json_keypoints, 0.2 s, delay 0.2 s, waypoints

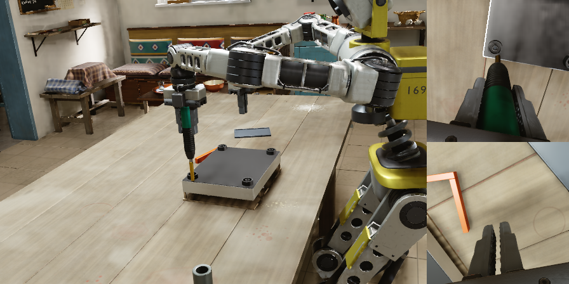R 430 -351 152, 0 0 -100, -42 -91 0, 7. L 535 79 228, 0 0 -100, -96 27 0, 31. Base. Camera 217 1303 647, 19 -92 -34, -98 -17 -7
{"right": {"points": [429.8, -350.4, 272.0, 435.5, -338.5, 151.9, 424.1, -363.0, 152.0]}, "left": {"points": [534.4, 77.9, 348.0, 510.1, 85.6, 228.0, 559.3, 71.5, 228.0]}, "base": [0.0, 0.0, 0.000]}

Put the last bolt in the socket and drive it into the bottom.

{"right": {"points": [430.1, -350.3, 272.2, 436.5, -337.7, 152.2, 424.5, -363.6, 152.3]}, "left": {"points": [534.3, 78.4, 344.5, 524.9, 81.2, 224.5, 544.2, 75.9, 224.5]}, "base": [-0.3, 0.1, 0.000]}
